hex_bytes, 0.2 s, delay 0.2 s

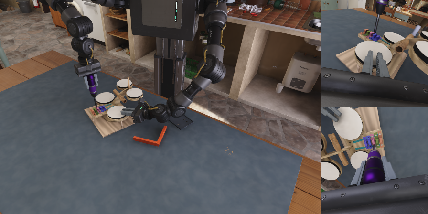R -339 605 939, 0 100 0, -82 0 -58, 35. L -183 733 887, -92 22 33, 34 0 94, 10. Camera 823, 0 62 78, 100 0 0

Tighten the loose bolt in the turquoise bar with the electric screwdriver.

7FD7FB833800800800C60800800800800800800E94
